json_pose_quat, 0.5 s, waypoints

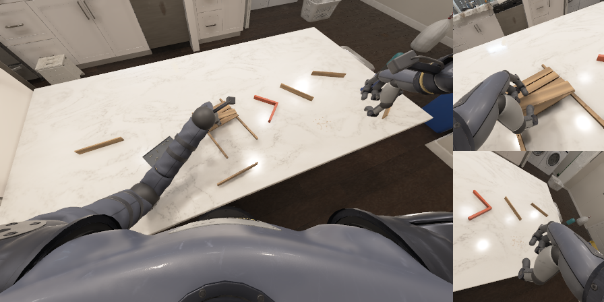R 419 -401 275, 0 -1 -100, 98 -21 0, 17, tips 17 25 107, 17 69 108, 7 44 74, -10 40 66, -22 39 59. L 563 32 62, 22 -31 -93, -90 -42 -7, 11, tips 18 -29 106, 18 -65 108, 7 -45 63, -10 -43 56, -22 -42 51. Base. Camera 114 -2 596, 47 -1 -89, -2 -100 0
{"right": {"position": [0.419, -0.401, 0.275], "rotation": [0.003, 0.778, 0.629, -0.001], "gripper": 0.017, "thumb": [0.017, 0.025, 0.107], "index": [0.017, 0.069, 0.108], "middle": [0.007, 0.044, 0.074], "ring": [-0.010, 0.040, 0.066], "little": [-0.022, 0.039, 0.059]}, "left": {"position": [0.563, 0.032, 0.062], "rotation": [0.073, 0.824, -0.533, 0.179], "gripper": 0.011, "thumb": [0.018, -0.029, 0.106], "index": [0.018, -0.065, 0.108], "middle": [0.007, -0.045, 0.063], "ring": [-0.010, -0.043, 0.056], "little": [-0.022, -0.042, 0.051]}, "base": [0.000, 0.000, 0.000]}

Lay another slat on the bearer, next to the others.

{"right": {"thumb": [0.017, 0.024, 0.107], "little": [-0.021, 0.039, 0.059]}, "left": {"position": [0.552, -0.007, 0.034], "rotation": [0.057, 0.859, -0.472, 0.187], "gripper": 0.000, "thumb": [0.018, -0.034, 0.103], "index": [0.018, -0.059, 0.106], "little": [-0.021, -0.042, 0.051]}}
